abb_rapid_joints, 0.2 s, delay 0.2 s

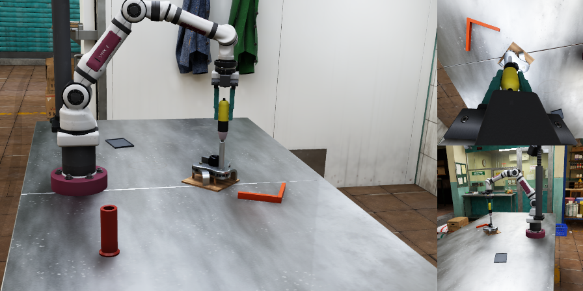R joints 7 28 82 -24 82 75, 438 -50 990, 0 0 -100, -97 26 0, 33. Camera -17 -1705 1391, 25 93 -28, 97 -25 4
MoveAbsJ [6.7,27.8,82.4,-23.5,82.4,74.7], vmax, fine, tool0;
g_MoveTo 32.9;

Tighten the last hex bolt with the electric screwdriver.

MoveAbsJ [6.6,28.0,83.0,-23.1,81.4,75.2], vmax, fine, tool0;
g_MoveTo 0.0;
